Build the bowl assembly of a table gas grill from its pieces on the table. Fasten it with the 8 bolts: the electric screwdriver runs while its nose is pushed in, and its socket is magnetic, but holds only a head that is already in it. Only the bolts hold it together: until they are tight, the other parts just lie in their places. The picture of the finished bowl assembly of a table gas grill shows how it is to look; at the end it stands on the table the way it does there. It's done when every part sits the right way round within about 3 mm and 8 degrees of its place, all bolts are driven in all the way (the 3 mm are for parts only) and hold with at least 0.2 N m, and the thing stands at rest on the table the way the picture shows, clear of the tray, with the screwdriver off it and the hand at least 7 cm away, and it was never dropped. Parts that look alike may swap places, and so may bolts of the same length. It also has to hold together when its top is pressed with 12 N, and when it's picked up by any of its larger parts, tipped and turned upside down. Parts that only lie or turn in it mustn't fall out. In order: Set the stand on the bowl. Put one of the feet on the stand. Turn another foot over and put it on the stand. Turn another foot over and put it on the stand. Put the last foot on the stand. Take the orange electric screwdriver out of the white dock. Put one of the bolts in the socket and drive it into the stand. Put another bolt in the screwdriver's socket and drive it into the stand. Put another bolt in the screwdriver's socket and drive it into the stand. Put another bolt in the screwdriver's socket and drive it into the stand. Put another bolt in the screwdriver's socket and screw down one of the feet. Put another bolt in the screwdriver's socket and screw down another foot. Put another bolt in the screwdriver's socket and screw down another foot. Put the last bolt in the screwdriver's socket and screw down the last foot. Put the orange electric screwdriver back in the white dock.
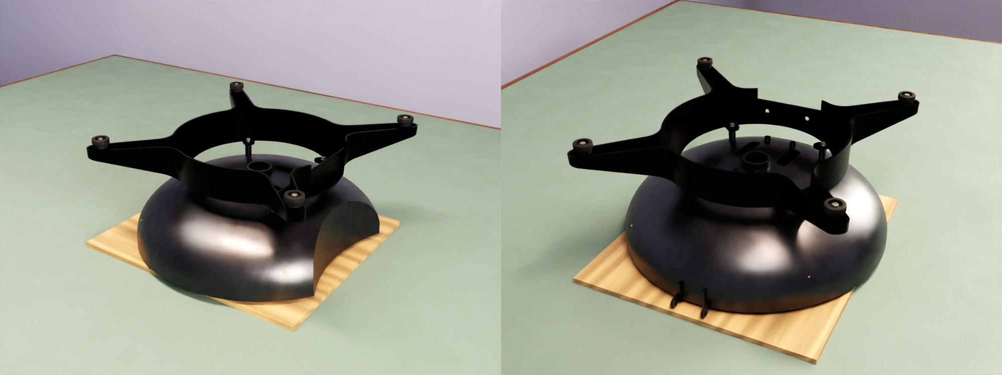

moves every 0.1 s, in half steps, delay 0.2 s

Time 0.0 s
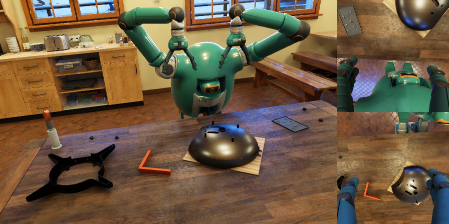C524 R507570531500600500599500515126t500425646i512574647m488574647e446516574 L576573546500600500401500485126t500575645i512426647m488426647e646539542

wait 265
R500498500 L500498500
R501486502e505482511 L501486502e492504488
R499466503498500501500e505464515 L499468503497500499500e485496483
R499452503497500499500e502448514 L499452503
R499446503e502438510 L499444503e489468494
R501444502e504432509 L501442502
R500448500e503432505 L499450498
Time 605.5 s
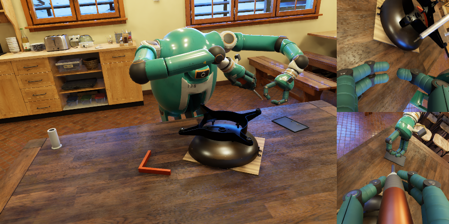C524 R580588504565570529565469430018t500481646i512516646m488517646e467557482 L614616523435570471425446537012t500515629i512486631m488486631e659566614

R454484453520536528500 L513508494509498481500
R454486453518538529500e482460504 L510510493509498481500
R456486452517538527500 L509512491509500481500
R455486450515538528500 L509514491510500478500m500501500
R455488450514538526500 L508512490510498478500
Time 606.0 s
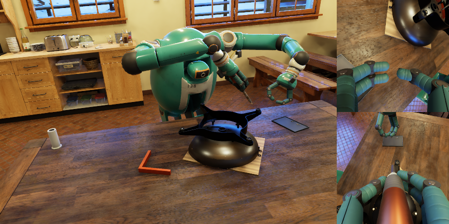C524 R567583491554581524542499409018t500481646i512516646m488517646e462547483 L619618522448582476416456532012t500515629i512486631m488486631e659563610

R457486449512540525500 L507512490508498479500
R458486451512540525500 L507514492509498481500t500499500
R459486453510542526500 L507514492509498481500
R459488453509542524500 L508514490508498479500
R459488453506542523500e501470506 L508514490508498479500
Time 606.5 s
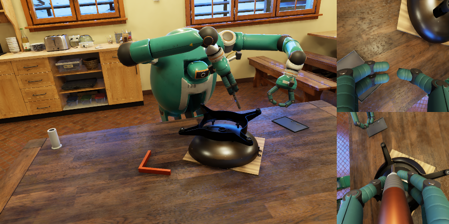C524 R555580478540590518505518402018t500481646i512516646m488517646e459540484 L622622520465592483409471528012t500515629i512486631m488487631e659563603

R459490453506544523500 L507516490510498480500i500501500
R458490456504544522500 L507516490510498478500
R458496456504544522500 L507518490508498479500
R457494454501546522500 L507516490508498479500
R459494455500546520500 L507516490509500481500
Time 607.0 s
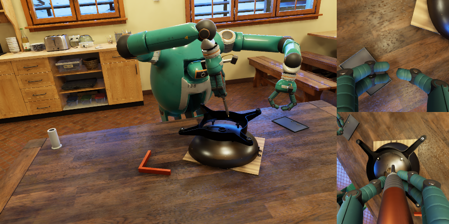C524 R543578465526596511461521410018t500481646i512516646m488517646e459534486 L625627517484598491404487525011t500514629i512486631m488487631e657564594

R459494455498546521500 L507514490508500479500
R459496455498544519500 L507516490508498479500
R458496458497544517500e506482504 L507516490508498479500
R462496460496540515500 L507514490507498481500
R470494468495532513500 L506510493507498486500
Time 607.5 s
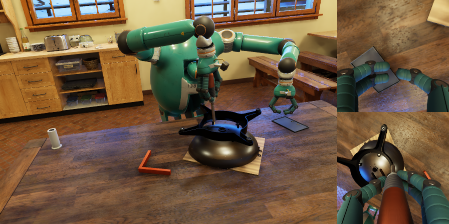C524 R531577453511599504425511435018t500481646i512516646m488517646e461530486 L627631515503600499403503523011t500514629i512487631m488487631e654566585

R479496479496524511500 L505508496504500489500
R487498486496516506500 L502506499501500493500
R492498493
L500500500502500499500
R500498500
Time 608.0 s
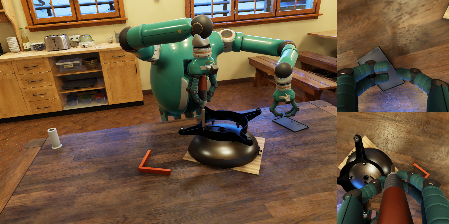C524 R524576445500600499409500458018t500481646i512516646m488517646e462528487 L629634513515599503404514523011t500514629i512487631m488487631e651568579

hold
hold
hold
hold
B500500501
B503499510
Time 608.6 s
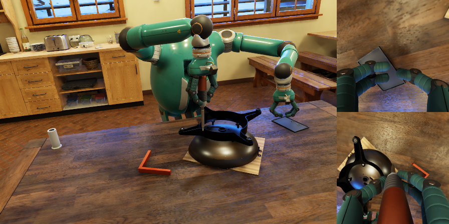C524 R523576444500600499409500459018t500481646i512516646m488517646e462528487 L629634513516599504404515523011t500514629i512487631m488487631e651568578

B508497527
B513495545
B516494556
B517494560
B516494557
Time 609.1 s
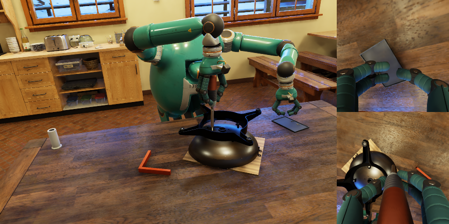C524 R535576442501600499412500452018t500481646i512516646m488517646e471528480 L635634519516599505402515516011t500514629i512487631m488487631e653568585

B513495547
B509497531
hold
hold
hold
